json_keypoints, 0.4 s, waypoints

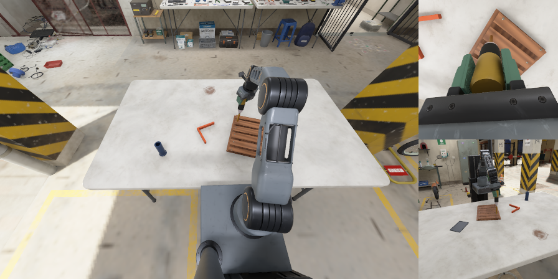R 652 -50 217, 23 11 -97, 47 -88 1, 37. Base. Camera 10 164 774, 55 -2 -83, -3 -100 0
{"arm": {"points": [624.9, -63.6, 333.3, 638.5, -24.9, 216.9, 665.4, -75.7, 217.3]}, "base": [0.0, 0.0, 0.000]}

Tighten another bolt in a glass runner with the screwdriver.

{"arm": {"points": [624.9, -63.9, 328.3, 640.8, -29.2, 212.1, 663.1, -71.5, 212.4]}}
